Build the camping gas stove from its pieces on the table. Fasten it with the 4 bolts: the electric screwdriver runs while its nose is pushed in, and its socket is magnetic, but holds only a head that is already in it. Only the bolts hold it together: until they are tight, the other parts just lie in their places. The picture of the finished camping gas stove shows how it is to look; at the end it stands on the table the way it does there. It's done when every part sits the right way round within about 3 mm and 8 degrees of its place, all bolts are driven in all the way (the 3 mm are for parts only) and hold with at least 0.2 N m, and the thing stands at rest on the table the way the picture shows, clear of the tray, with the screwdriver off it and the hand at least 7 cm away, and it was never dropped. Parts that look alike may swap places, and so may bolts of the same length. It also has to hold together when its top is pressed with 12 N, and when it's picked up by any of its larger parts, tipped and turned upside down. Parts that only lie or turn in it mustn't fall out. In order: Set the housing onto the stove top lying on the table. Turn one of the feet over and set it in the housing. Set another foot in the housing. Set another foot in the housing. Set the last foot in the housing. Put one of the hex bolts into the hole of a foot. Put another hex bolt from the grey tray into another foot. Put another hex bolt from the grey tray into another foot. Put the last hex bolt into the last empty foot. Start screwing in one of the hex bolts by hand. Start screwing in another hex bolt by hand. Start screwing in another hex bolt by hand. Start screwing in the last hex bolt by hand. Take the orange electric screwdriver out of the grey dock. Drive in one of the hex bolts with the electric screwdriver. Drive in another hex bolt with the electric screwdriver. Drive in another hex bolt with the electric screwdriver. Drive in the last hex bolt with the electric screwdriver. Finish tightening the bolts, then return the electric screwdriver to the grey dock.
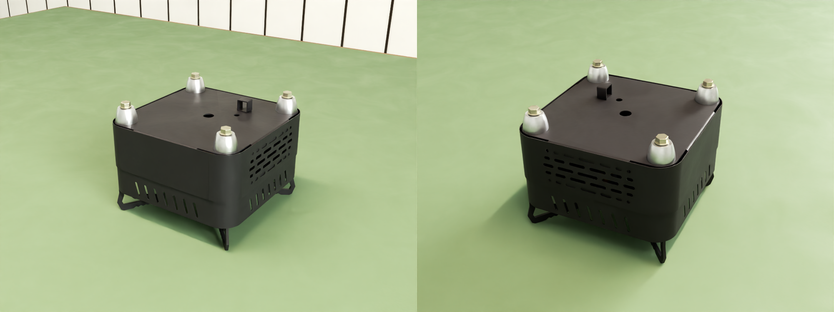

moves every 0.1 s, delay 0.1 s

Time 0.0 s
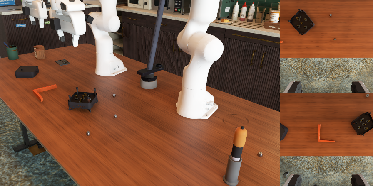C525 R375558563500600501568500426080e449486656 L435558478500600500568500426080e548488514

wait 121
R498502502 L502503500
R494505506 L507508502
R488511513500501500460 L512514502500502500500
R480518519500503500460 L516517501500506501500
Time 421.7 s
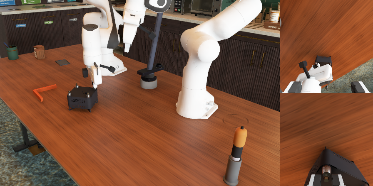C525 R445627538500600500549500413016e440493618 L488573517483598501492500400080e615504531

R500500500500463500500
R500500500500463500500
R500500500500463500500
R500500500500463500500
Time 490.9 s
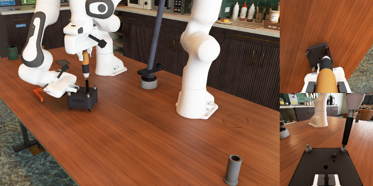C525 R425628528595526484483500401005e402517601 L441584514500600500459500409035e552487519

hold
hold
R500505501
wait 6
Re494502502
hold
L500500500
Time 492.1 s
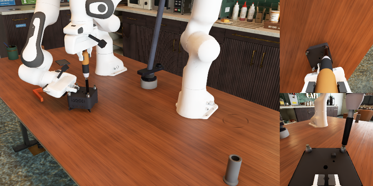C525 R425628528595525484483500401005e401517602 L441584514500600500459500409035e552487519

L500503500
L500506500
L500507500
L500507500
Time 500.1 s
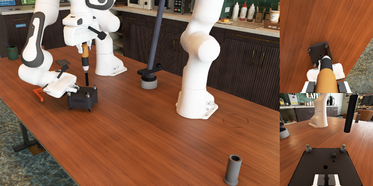C525 R425628528595525484483500401005e401517602 L441576515500600499459499409034e555486520

L499509500
L499512501
L500512501
L501509501
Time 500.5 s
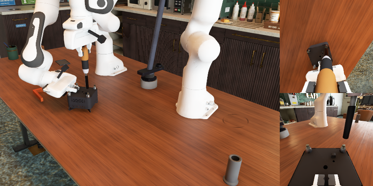C525 R425628528595525484483500401005e401517602 L440581515500600499459499409034e553487520

L501507501
L500506500
L500504500
L500503500
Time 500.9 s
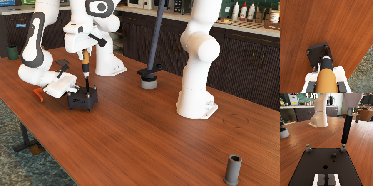C525 R425628528595525484483500401005e401517602 L441583515500600499459499409034e552487520

L500502500
L500502499
hold
hold
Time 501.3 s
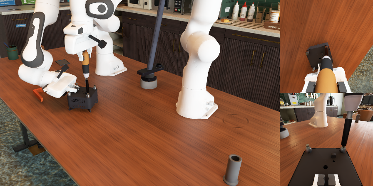C525 R425628528595525484483500401005e401517602 L441584515500600499459499409034e551487520

hold
hold
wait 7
L500502500
L500505500
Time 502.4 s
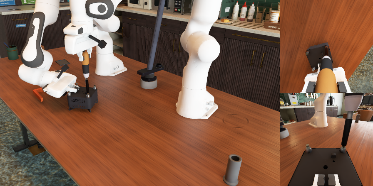C525 R425628528595525484483500401005e401517602 L441585515500600499459499409034e551487520

L500506500
L500506501
L500508500
hold
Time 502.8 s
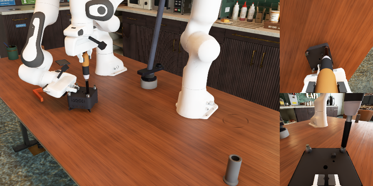C525 R425628528595525484483500401005e401517602 L441586515500600499459499409034e550487519

L501506500
hold
L501507500
hold
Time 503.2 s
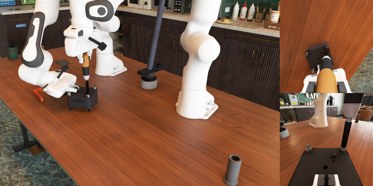C525 R425628528595525484483500401005e401517602 L441587515500600499459499409034e550487519

L500507500
L501508500
hold
hold
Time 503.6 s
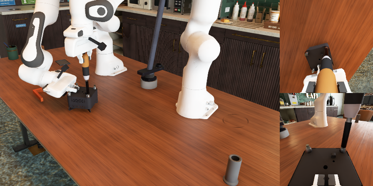C525 R425628528595525484483500401005e401517602 L440587515500600499459499409034e550487519

hold
hold
hold
hold
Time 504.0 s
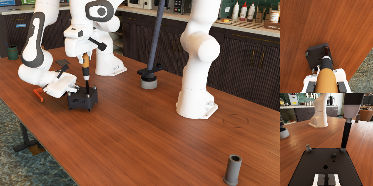C525 R425628528595525484483500401005e401517602 L441587515500600499459499409034e550487519

hold
hold
hold
hold
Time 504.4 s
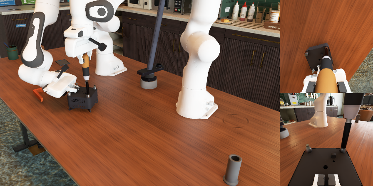C525 R425628528595525484483500401005e401517602 L441587515500600499459499409034e550487519

hold
hold
L500506500
L500507501
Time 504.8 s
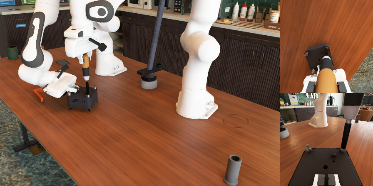C525 R425628528595525484483500401005e401517602 L441588515500600499459499409034e550487519

L501508501
hold
hold
hold
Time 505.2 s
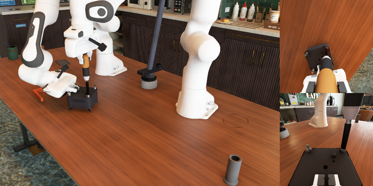C525 R425628528595525484483500401005e401517602 L441588515500600499459499409034e549487519

hold
L501508500
hold
hold
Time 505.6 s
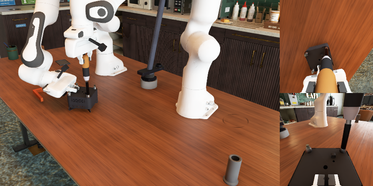C525 R425628528595525484483500401005e401517602 L441588515500600499459499409034e549487519

hold
L501508500500501500504
hold
hold
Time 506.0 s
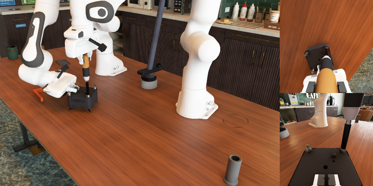C525 R425628528595525484483500401005e401517602 L441588515500600499458499409034e549487519

hold
hold
hold
hold
